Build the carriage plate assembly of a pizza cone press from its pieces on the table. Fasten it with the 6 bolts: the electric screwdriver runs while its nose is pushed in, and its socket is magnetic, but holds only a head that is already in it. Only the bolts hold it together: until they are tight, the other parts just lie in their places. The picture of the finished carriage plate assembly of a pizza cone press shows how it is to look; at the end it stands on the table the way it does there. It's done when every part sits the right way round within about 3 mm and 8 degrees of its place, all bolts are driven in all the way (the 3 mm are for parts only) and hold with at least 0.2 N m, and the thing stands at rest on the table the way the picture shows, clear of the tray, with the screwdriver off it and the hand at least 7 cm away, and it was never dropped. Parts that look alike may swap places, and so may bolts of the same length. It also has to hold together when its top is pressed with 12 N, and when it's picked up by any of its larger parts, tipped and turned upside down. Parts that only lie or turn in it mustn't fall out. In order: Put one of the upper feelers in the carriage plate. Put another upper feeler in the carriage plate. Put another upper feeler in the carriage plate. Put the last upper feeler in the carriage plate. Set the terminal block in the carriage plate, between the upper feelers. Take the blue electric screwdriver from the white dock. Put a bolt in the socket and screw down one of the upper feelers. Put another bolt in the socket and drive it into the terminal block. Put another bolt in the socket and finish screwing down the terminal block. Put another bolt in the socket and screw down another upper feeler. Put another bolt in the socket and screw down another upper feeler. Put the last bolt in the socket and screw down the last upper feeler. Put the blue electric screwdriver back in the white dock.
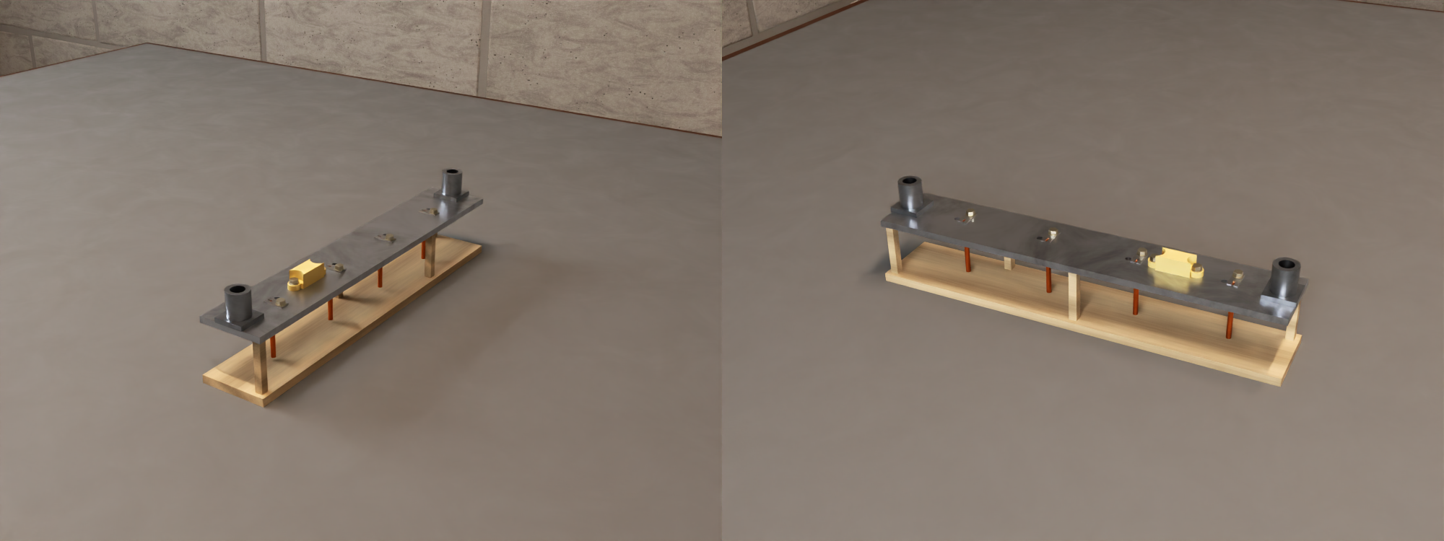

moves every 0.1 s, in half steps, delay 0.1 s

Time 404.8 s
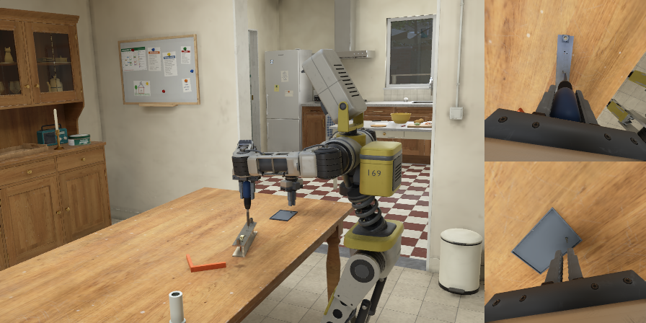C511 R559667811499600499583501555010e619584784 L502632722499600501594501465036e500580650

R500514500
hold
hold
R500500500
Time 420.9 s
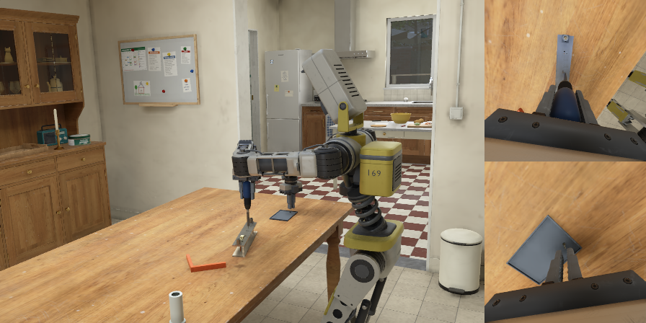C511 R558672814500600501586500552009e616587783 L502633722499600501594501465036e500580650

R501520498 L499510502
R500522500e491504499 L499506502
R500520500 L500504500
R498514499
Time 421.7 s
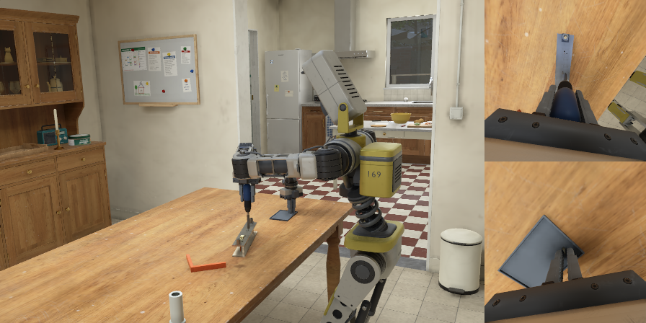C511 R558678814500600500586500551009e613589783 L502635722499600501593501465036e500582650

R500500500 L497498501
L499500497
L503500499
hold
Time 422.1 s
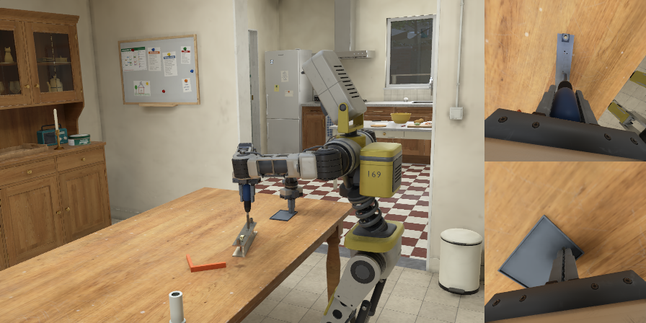C511 R558678814500600501586500551002e614589783 L502635722499600501594501465036e500582650

L498498503
L496498502
L498500499
L501502498
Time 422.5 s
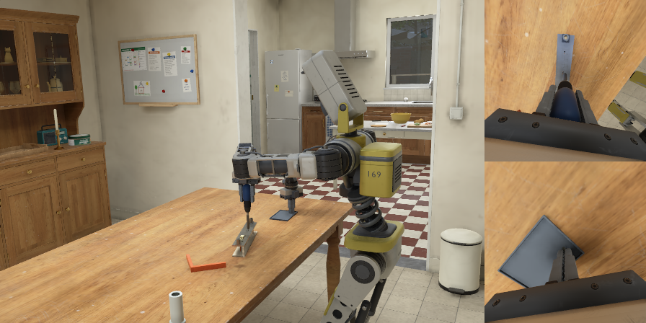C511 R558678814500600501586500551002e614589783 L502636722500600501594501465036e501582650

L500504500
L500502500
L503500499
L503500499
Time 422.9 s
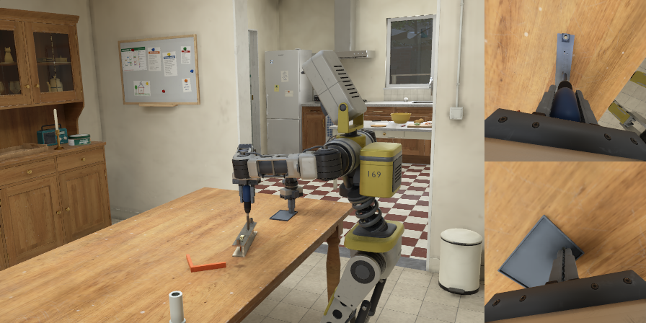C511 R558678814500600501586500551002e614589783 L502636722499600501594501465036e500582650

L502500501
L499500502
L498500499
hold
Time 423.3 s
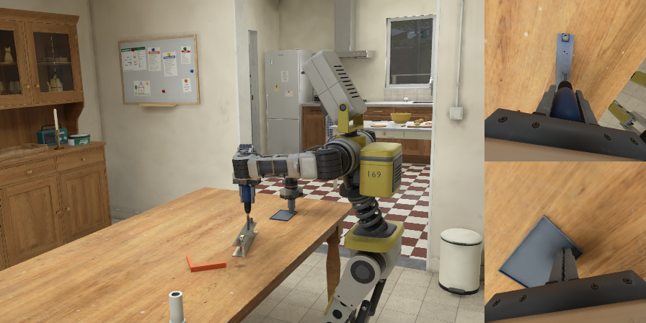C511 R558678814500600501586500551002e614589783 L502637722499600501594501465036e501582650

L503500499
L504500500
L503502499
L500502500
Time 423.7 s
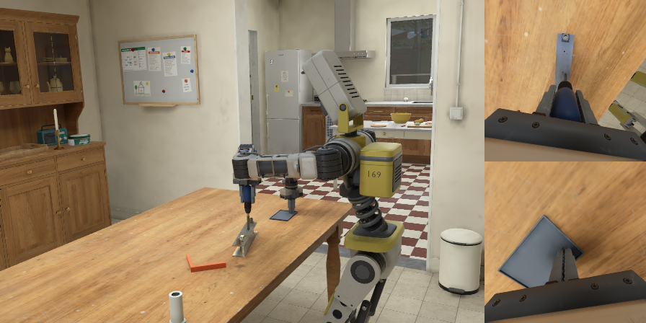C511 R558678814500600501586500551002e614589783 L502637722499600501594502465036e500582650

hold
hold
hold
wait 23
R500494500 L500504500
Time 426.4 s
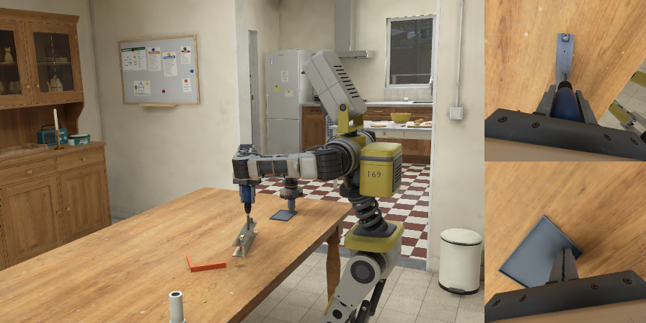C511 R558678814500600501586500551002e614589783 L502637722499600501594501465036e500582650

R498488499 L500508500
R494478491497494501500 L501510498
R488470482495486504500 L501510498
R471466464490472512500 L501510498
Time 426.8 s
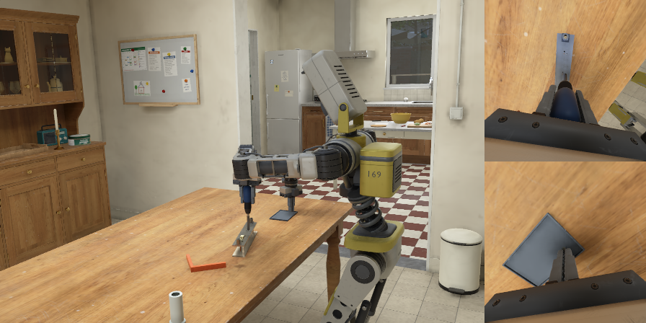C511 R558676813500600501585500553002e615587783 L502637722499600501594502465036e500583650

R455468445485458519500
R438472426483446527500 L500510500
R431476415483436534500
R427478410486432541500
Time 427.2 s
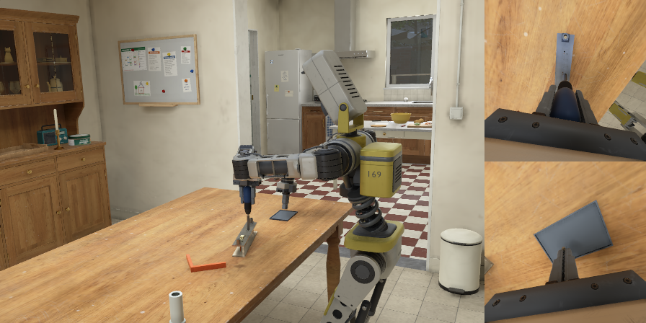C511 R549669802487599489565516574002e617586784 L502638722499600501593502465036e500583650

R426476412488434545500
R428474413491436547500 L500508500
R429474414495438552500
R428474413499440554500e487520494
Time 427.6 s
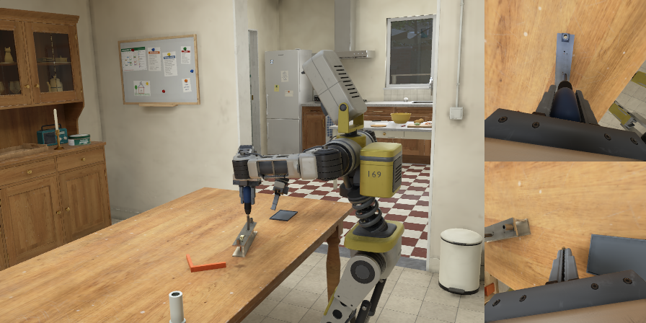C511 R531663780465588467506537593002e616589783 L502638722499600501594501465036e500583650

R427474414502444556500 L500510500
R428472413504446560500
R431474415507450562500
R440480423510458559500
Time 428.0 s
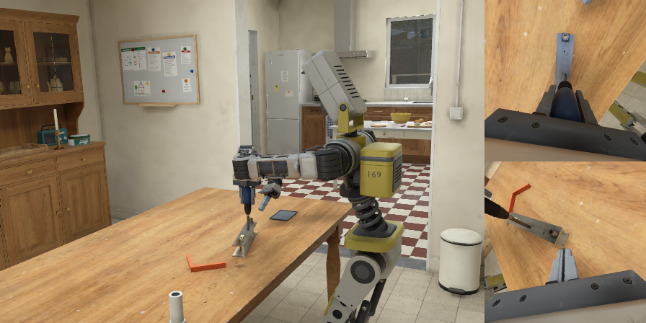C511 R516657762448570451454526585002e612596781 L502638722499600501594501465036e501583650

R453492434508466550500
R467506452505478537500 L500510500
R478518471505488522500
R489522488502494511500
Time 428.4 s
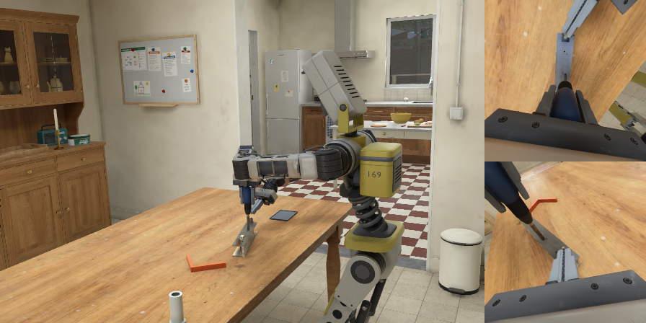C511 R506656749440554442432502573002e608605777 L502638722499600501594501465036e501583650

R497522498
R501516498
L500510500
R500504500
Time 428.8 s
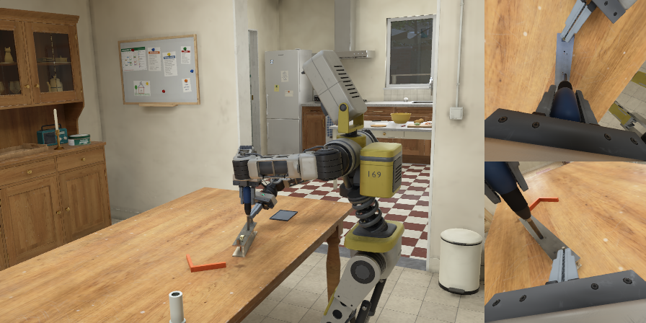C511 R505660748439553441430500572002e607609775 L502638722499600501594501465036e501583650

hold
hold
hold
L498510499
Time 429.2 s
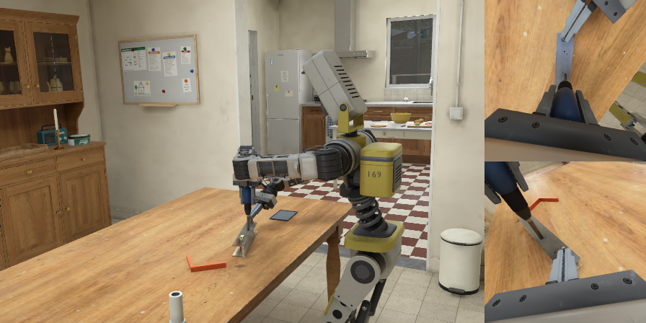C511 R506660748439553441430500572002e607609775 L502638722499600501594501465036e501583650

hold
hold
hold
hold
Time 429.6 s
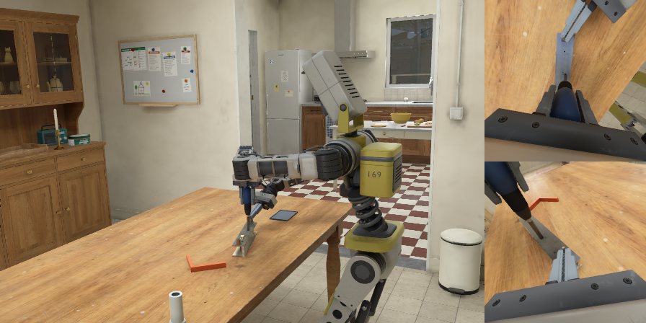C511 R506660748439553441430500572002e607609775 L502638722499600501594501465036e501583650

hold
hold
hold
hold
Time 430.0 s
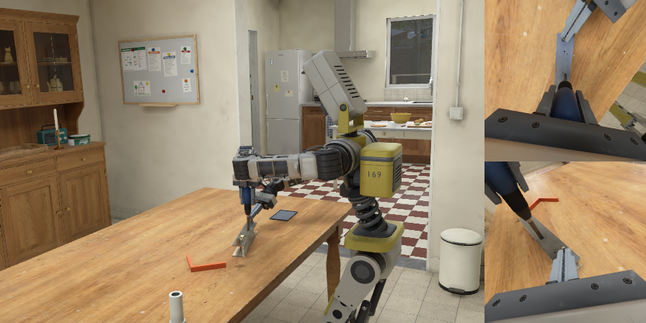C511 R506660748439553441430500572002e607609775 L502638722499600501594501465036e501583650

hold
hold
hold
hold
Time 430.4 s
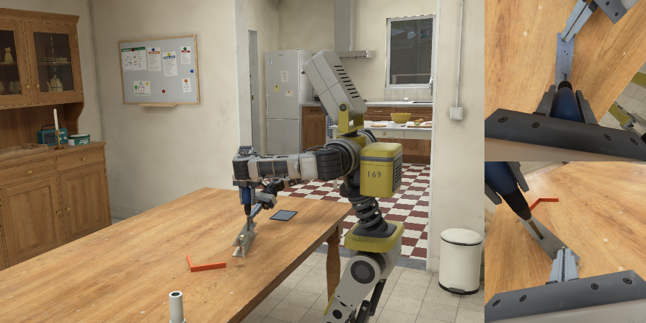C511 R506660748439553441430500572002e607609775 L502638722499600501594501465036e501583650

hold
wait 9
L500506500
L500502500
L500492500
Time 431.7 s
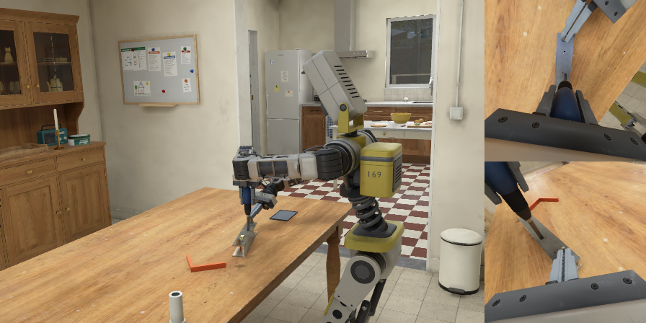C511 R506660748439553441430500572002e607609775 L502638722499600501594501465036e501583650

L501480498
R500502500 L502460494504500498500
R500498500 L503440485505500496500
R501488498 L505434470510500495500
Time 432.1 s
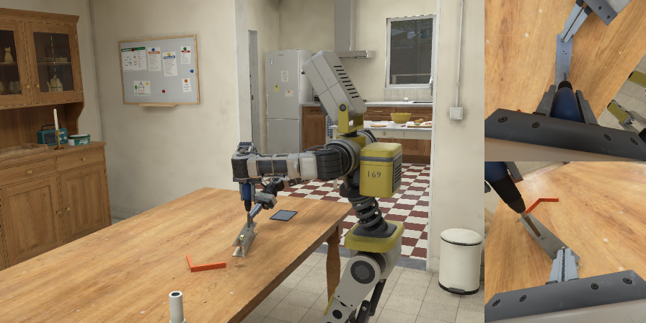C511 R505660748439553441430500572002e607609775 L503632721500600503594501465036e500581649

R500476493500498500500 L510432459517500492500
R504470472499490502500 L511434450521500490500
R506472447496482502500 L512444448521500490500
R509484423492474505500 L509460460515500491500
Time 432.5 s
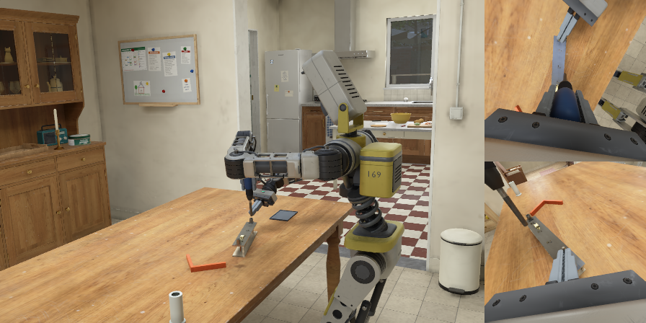C511 R506655745441552439428500570002e607607776 L504620714505599514594500465036e494578636

R513494403491468506500 L506476476509500494500
R516502401488468507500 L503488488505500496500
R514502412487472508500 L502496497
R510502437491480506500
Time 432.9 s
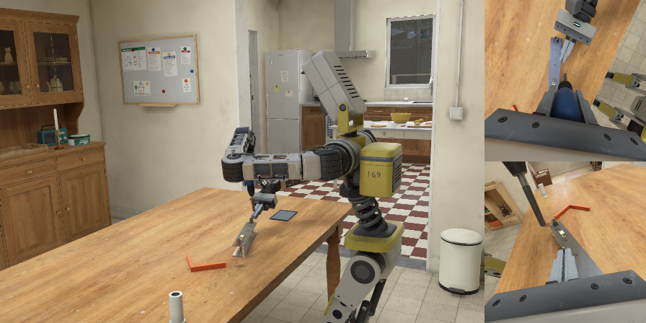C511 R508654726453546425415500553002e603610773 L506614707510597522594499465036e492578626

R506500461495488504500
R505500482
hold
R500502500500500500500
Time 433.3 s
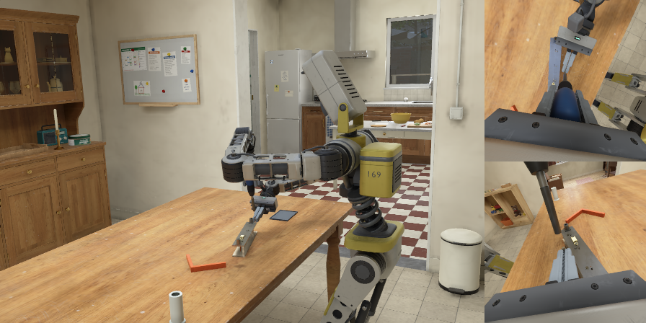C511 R510654716460541418410499544002e601614771 L506614707510597522594499465036e492578626

hold
R500500500
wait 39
L500506500
L501518503
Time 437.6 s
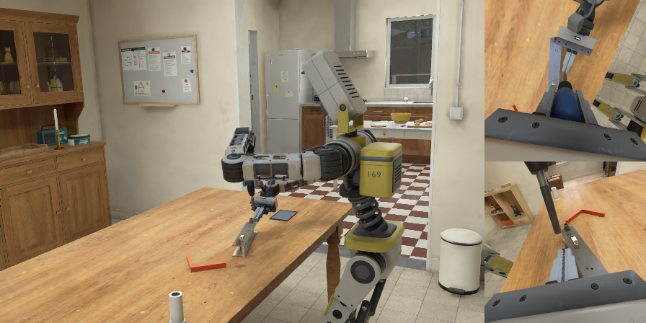C511 R510654716460541418410499544002e601614770 L506614707510597522594499465036e492578626

L501526506
L503526507
L503520507
R500498500 L502514504
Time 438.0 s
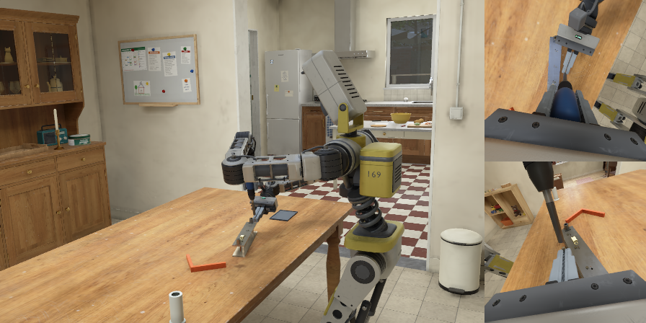C511 R510654716460541418410499544002e601614770 L506619708510597522594499465036e492580627

L502508501
L502508501
L501512503
L501514503
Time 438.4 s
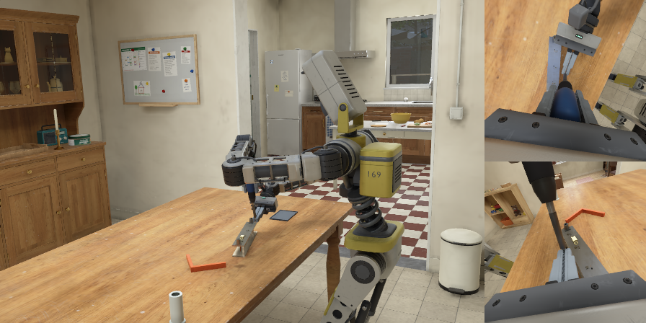C511 R510654717460541418410500544002e601614771 L507622709510597522594499465036e492582627

L499514502
hold
R499492497 L500510500
L502506501
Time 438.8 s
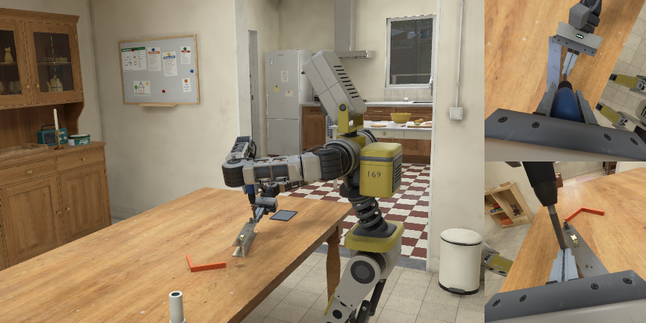C511 R510655717460542419410500544002e601614771 L506623710510597522594499465036e492582627

L500502500
L501498498
L501496498
L500496500
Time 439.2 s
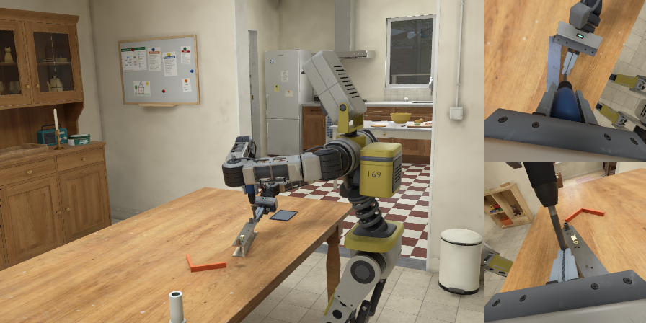C511 R510654717460541418410499544001e601614771 L506623709510597522594498465036e492582627

L500498500
hold
hold
hold
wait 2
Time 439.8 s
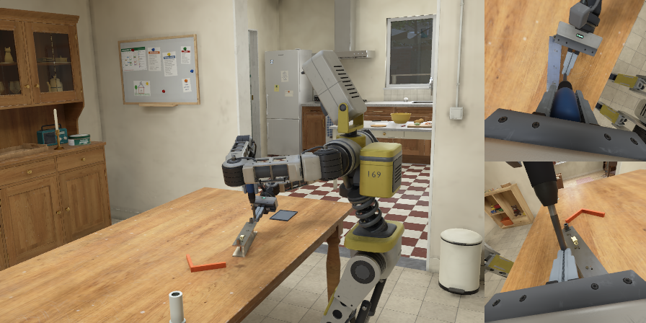C511 R510654716460541418410499544001e601614771 L506623709510597522594499465036e492582627

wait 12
R500500500500500500515
R500500500500500500509
hold
hold
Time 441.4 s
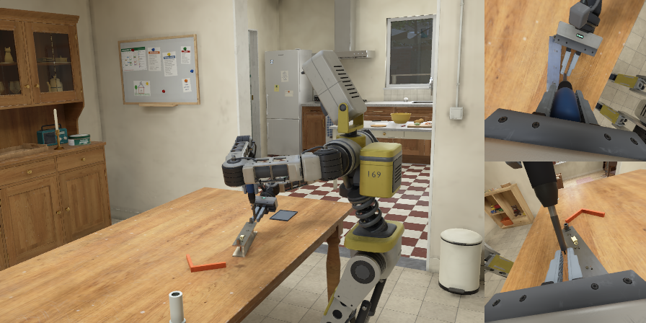C511 R510654716460541418410499544010e601614771 L506623709510597522594499465036e492582627

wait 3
R502498501 L499494497
R505496508e504490505 L500490500
R511492519 L498486506499500502500
R521488530503500499500 L498486518496500502500
R532482542508500495500 L498492537491500503500
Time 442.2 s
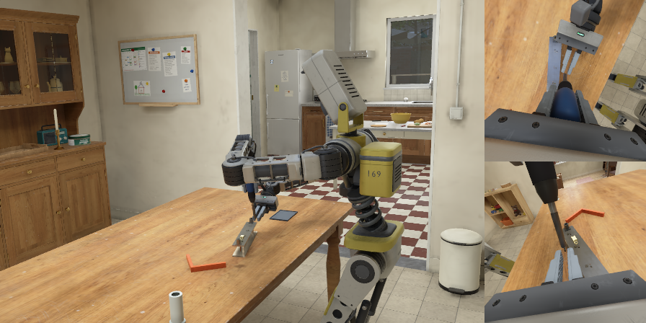C511 R511653718460541418410499544010e602612772 L506621710509597522594499465036e492581628

R545478555514500493500 L501502558487500506500
R562478562524500489500 L499514578485500509500
R573478564528500487500 L498522587484500511500
R577478564531498485500 L499530583485500509500
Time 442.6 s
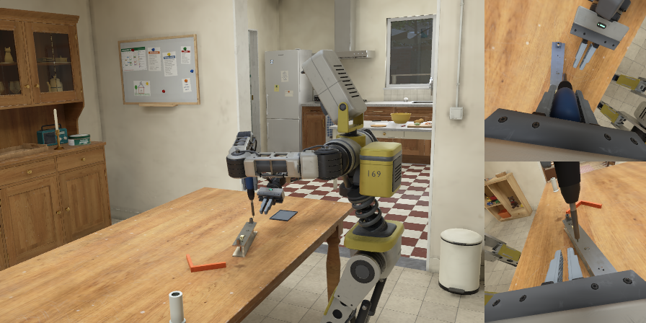C511 R521649729462552423410499544010e611604778 L506622721506599513594499465036e497578644

R577480562531498485500 L499534568487500508500
R571482553528500487500 L500532548491500506500
R557486541522500488500 L500526529495500504500
R538490527515498491500 L498520511
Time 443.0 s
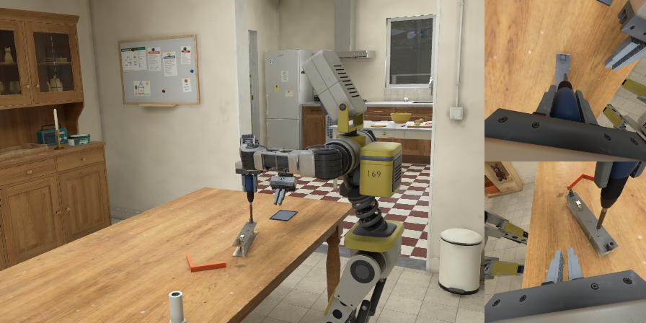C511 R537644742468571437410499544010e625592783 L506629736500600502594500465036e509577663

R519494515509498497500 L497512501
R508498505504500498500 L498504499
hold
L502498501
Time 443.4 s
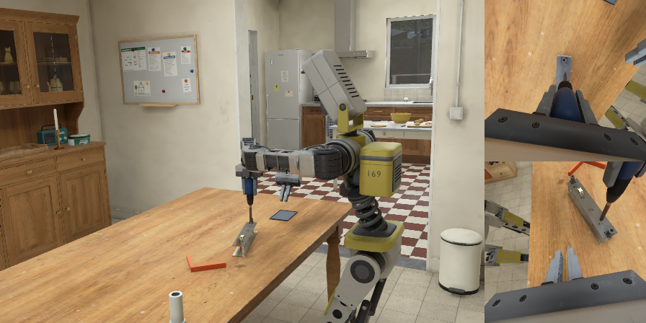C511 R542643746472577443410499544010e629589783 L505632737499600501594501465036e511579665

hold
hold
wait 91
L500502500
L500508500
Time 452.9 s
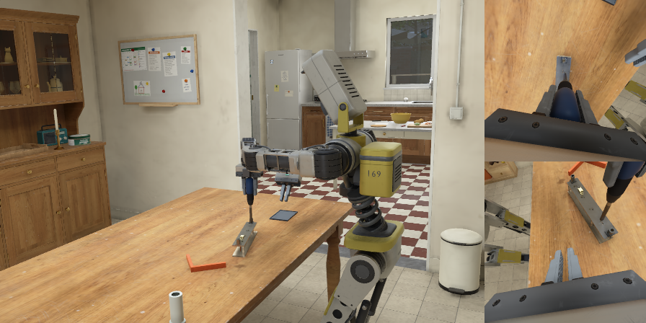C511 R542643746472577443410500544010e629589783 L506632738499600502594501465036e511579665

L500512500
L500508500
L500504500
L500502500
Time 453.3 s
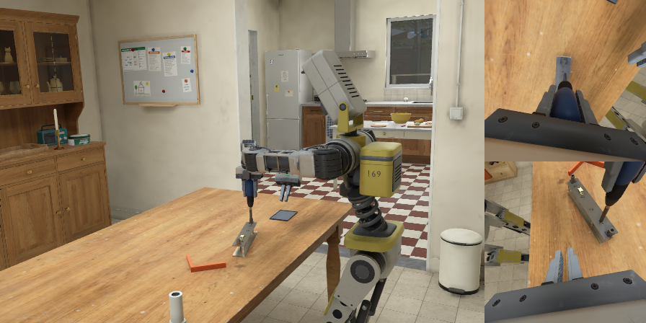C511 R542643746472577443410500544010e629589783 L506635738500600502594501465036e511580665

hold
L501500498
hold
L500498500
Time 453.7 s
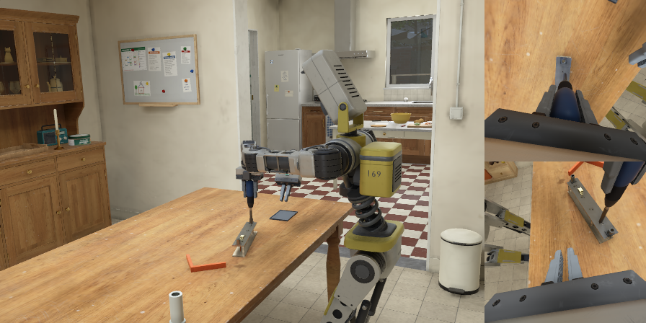C511 R542643746472577443410500544010e629589783 L506635737499600502594501465036e511580665

L500498500
L499498497
L500498496
L504498500
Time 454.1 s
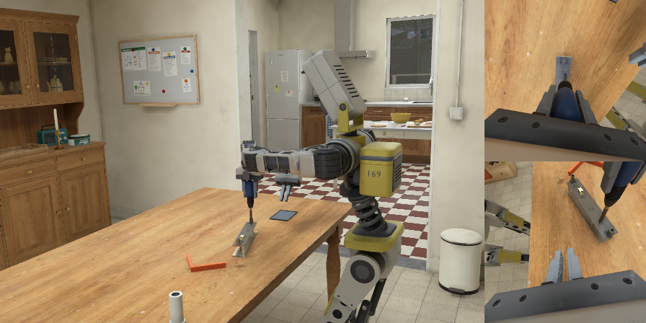C511 R542643746472577443410500544010e629589783 L506635737499600502594501465036e511580665

L502500504
L498500503
L497500501
L501502498
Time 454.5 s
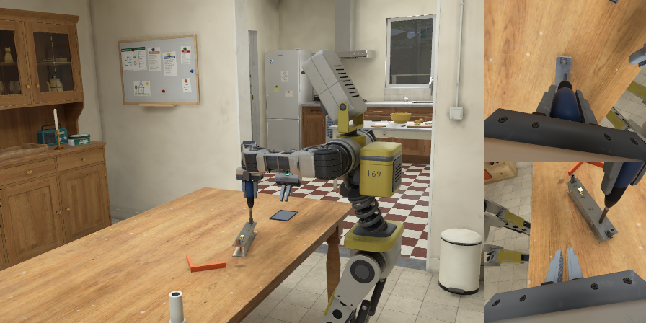C511 R542643746472577443410500544010e629589783 L506636738499600501594501465036e512580666

L501502498
L498502499
L500502500
L504500498
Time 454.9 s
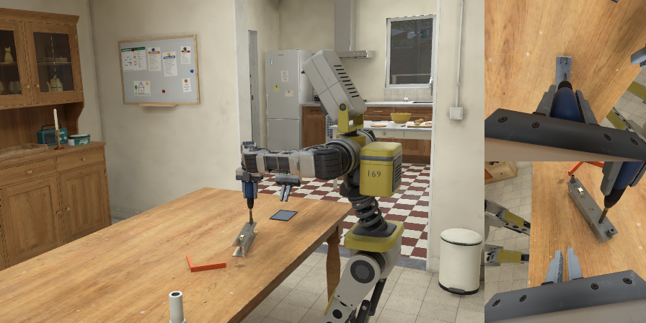C511 R542643746472577443410500544010e629589783 L506636737500600501594501465036e511581665

L503500499
L501500503
L499502502
L498502499
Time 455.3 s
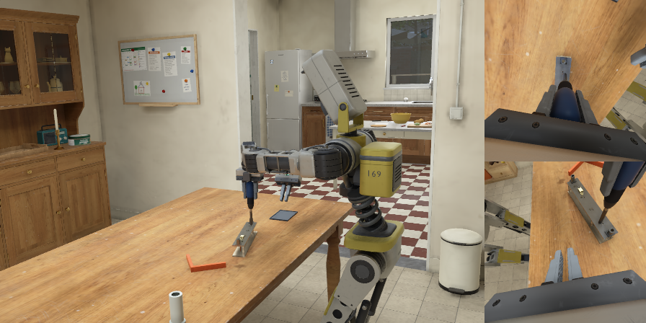C511 R542643746472577443410500544010e629589783 L506636738499600501594501465036e511581665

hold
L503502499
hold
L500502500
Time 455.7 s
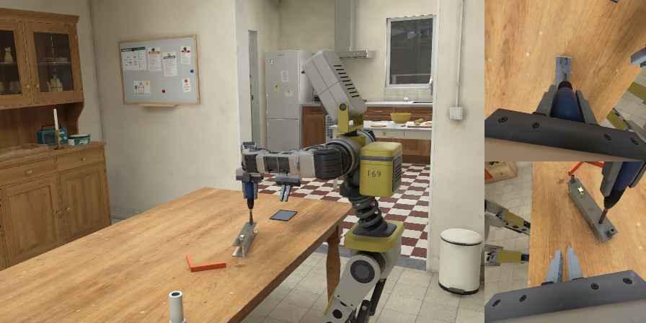C511 R542643746472577443410500544010e629589783 L506637738499600502594501465036e511581665

hold
hold
hold
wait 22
R498500499500500500490
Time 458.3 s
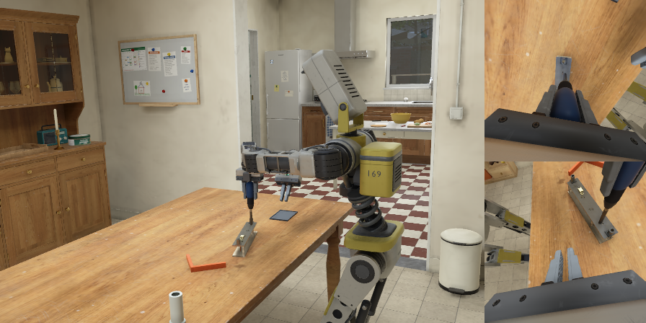C511 R542643746472577443410499544010e629589783 L506637738499600502594501465036e511581665

R490502501499502502500 L500506500
R475506503497506505500 L500508500
R453516503492514509500 L500510500
R428522504486522510500e466520497 L498510499
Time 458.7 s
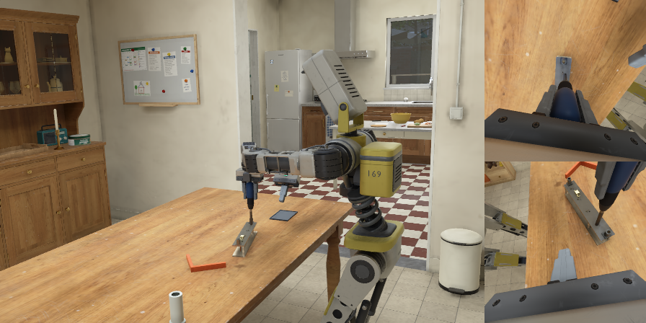C511 R539643747468575442412498547000e627590783 L506637738499600502594501465036e511581665

R409526505482526512500 L498510499
R393528507480528516500
R397534507479528515500 L500510500
R410538506480524513500
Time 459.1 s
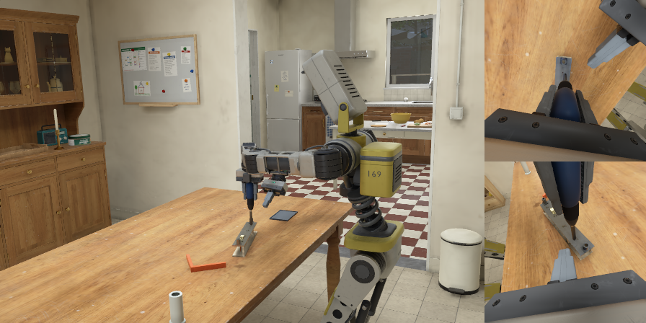C511 R521648748452565441421497561000e618597781 L506637738499600502594501465036e511581665

R434538503485518512500
R458536502490512508500 L498508499
R478530500495506504500
R491524499 L498510499
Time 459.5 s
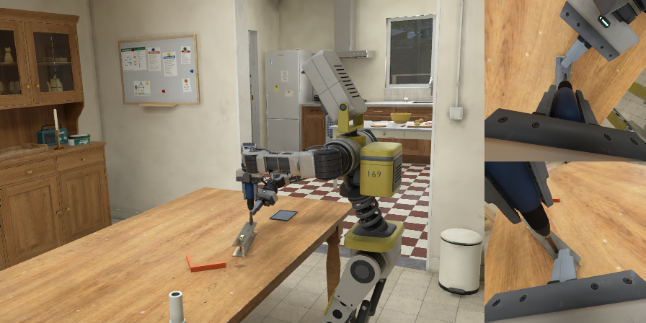C511 R507656748440554441430499571000e609607776 L506638738499600502594501465036e511581665

R497516498
R500510500 L500510500
hold
hold
